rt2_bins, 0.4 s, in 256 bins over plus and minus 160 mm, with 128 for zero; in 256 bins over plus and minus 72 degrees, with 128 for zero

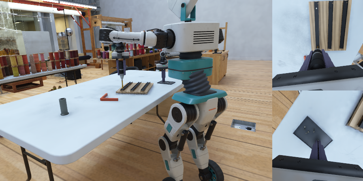R 547 -149 15, 0 0 -100, 47 88 0, 2. L 452 321 159, 0 1 -100, -58 -82 -1, 37. Base. Camera -877 878 409, 86 -44 -26, -47 -88 -5

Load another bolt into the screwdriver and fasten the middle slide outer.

0 128 128 128 128 128 128 255 128 128 127 128 128 128 235 128 128 128
